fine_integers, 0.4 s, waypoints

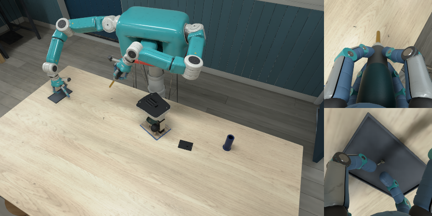R 337 -611 17, 0 0 -100, 92 -40 0, 12, tips 0 -13 111, 96 0 108, 0 13 111, -96 0 109. L 377 -92 319, 1 -57 -82, -34 -77 53, 22, tips 0 17 123, 16 0 123, 0 -19 122, -18 0 122. Base. Camera 1212 430 1079, -64 -21 -74, -29 96 -1
33712,-61106,1748,-26250,-17246,15,1210,0,-1295,11119,9639,0,10839,0,1255,11136,-9618,0,10861,37714,-9219,31895,25024,-4368,1468,2240,0,1690,12267,1591,0,12279,0,-1890,12210,-1800,0,12198,0,0,0

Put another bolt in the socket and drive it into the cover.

33749,-61044,62,-26360,-17093,23,1195,0,-1306,11123,9678,0,10848,0,1266,11132,-9598,0,10852,37720,-9195,31968,25015,-4366,1475,758,0,-599,10867,-1609,-600,9980,200,1409,9912,1010,-600,10386,20,-1,0
